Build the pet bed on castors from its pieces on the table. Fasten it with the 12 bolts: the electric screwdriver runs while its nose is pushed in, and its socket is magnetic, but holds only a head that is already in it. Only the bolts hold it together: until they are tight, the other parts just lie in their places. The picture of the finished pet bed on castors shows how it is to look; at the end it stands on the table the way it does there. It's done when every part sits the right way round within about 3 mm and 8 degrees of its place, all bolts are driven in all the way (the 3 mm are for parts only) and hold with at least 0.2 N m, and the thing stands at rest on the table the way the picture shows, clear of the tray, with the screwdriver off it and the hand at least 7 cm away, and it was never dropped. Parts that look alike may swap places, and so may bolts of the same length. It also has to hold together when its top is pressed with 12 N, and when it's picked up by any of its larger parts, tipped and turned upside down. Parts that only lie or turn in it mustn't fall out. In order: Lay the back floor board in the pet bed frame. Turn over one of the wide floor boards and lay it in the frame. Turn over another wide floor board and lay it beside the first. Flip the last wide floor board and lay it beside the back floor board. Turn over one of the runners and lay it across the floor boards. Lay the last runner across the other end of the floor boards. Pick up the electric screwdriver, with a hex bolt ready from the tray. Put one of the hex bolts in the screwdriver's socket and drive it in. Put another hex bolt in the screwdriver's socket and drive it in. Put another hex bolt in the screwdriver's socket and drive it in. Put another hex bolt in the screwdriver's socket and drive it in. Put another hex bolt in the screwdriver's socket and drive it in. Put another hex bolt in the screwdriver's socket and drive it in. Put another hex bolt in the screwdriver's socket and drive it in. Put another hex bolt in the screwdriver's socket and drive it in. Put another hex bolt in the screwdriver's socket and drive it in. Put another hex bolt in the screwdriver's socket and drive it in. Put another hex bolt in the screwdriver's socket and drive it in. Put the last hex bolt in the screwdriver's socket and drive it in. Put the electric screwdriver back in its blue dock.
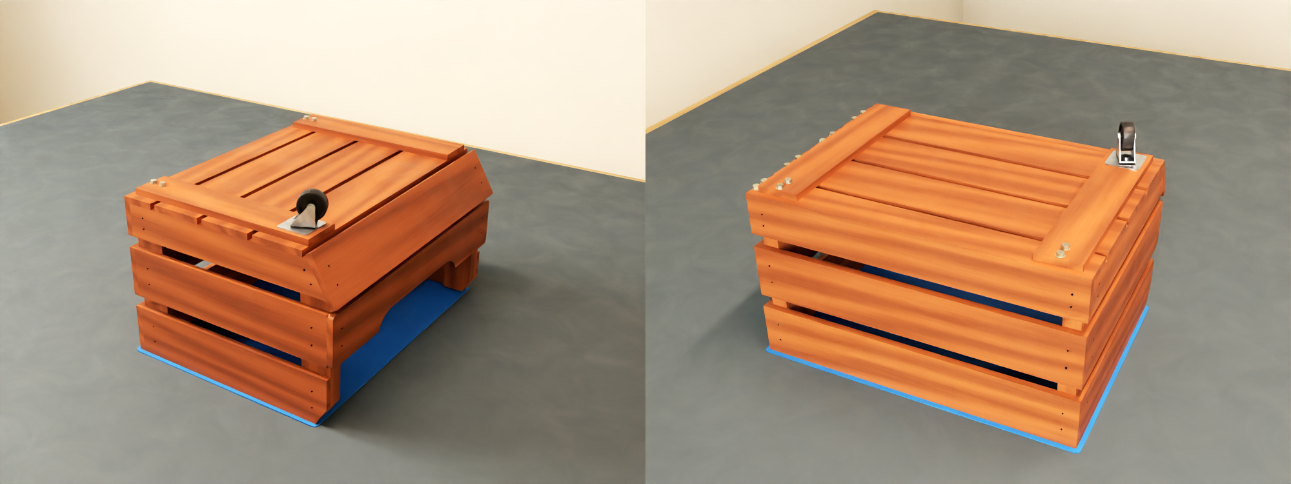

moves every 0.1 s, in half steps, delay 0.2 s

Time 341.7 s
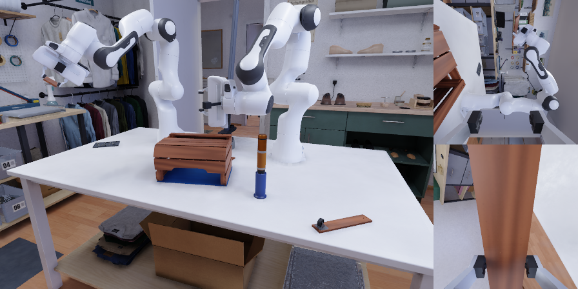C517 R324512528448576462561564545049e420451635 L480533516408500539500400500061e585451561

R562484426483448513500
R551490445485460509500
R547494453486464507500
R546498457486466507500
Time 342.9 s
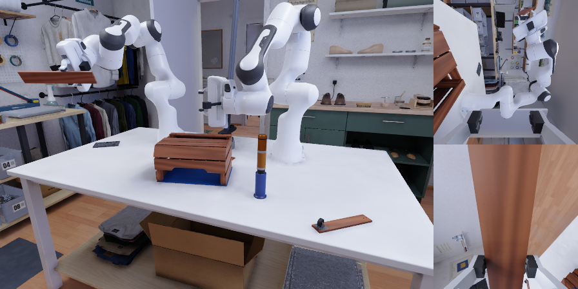C517 R362508498498547412501588547049e389458643 L480533516408500539500400500061e585451561

R612514489482452495500
R610514495482454493500
R608516501484456493500
R609518505484458493500
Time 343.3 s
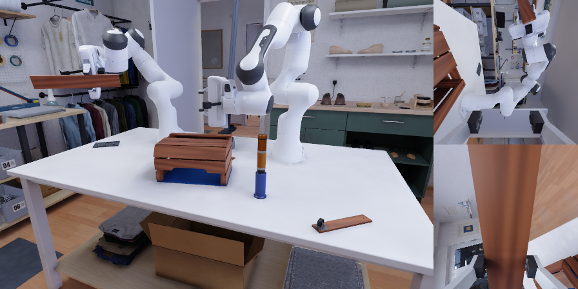C517 R385512496530534411490594532049e366474645 L480533516408500539500400500061e585451561

R607520510485460491500
R605522512487462491500
R605522514487462491500
R605522516489464491500
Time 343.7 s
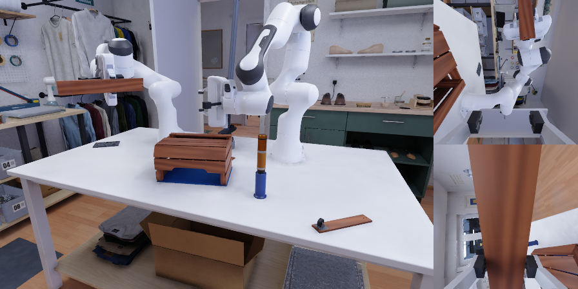C517 R407516497557522421487598518049e353491641 L480533516408500539500400500061e585451561

R603524516491466489500
R603524518491468489500
R603526518491468491500
R603528516493470490500e488566439
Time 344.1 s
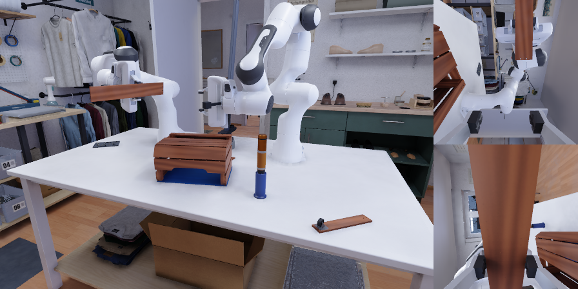C517 R430522501577511437492599508049e346506632 L480533516408500539500400500061e585451561

R603530512493472490500
R601532508495476490500
R598532502498480492500
R588530497498484494500
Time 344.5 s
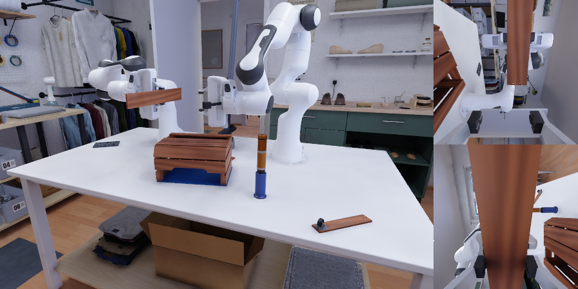C517 R452528503589503454497600502049e345519618 L480533516408500539500400500061e585451561

R562522492
R536514492500498498500
R516506495
hold
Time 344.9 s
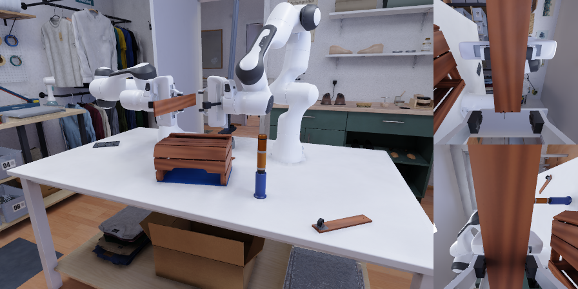C517 R466533502592500461500600500049e348526605 L480533516408500539500400500061e585451561

hold
hold
hold
hold
hold
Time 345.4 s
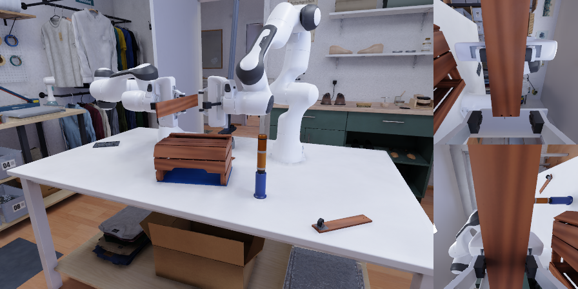C517 R467533502592500461500600501049e348527605 L480533515408500539500400500061e585451561

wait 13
L496498500
L488498505
L481500509
L477500509
L476500507500502500500
